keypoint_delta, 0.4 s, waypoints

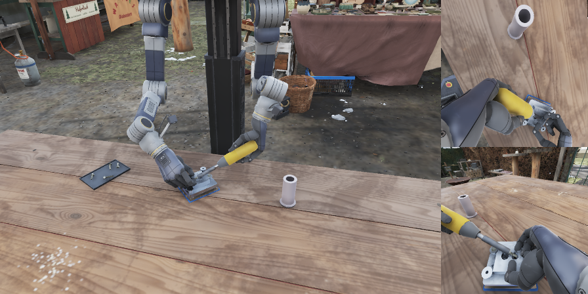R -107 625 792, 61 78 16, 26 0 -97, 11, tips 18 27 107, 18 64 108, 6 44 74, -10 40 66, -21 39 59. L 28 555 829, -87 43 -23, -47 -87 14, 21, tips 17 -28 124, 23 -66 125, 7 -62 124, -10 -43 56, -21 -42 51. Base. Camera 662, -2 54 84, 100 4 0

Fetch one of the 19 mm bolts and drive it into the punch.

R498493500502500496499500505t499503499i500497499m500500498r500501499l500501500 L500499500507513498493487502t501484495i498514496m500506497r500501500l500500500 B500500500
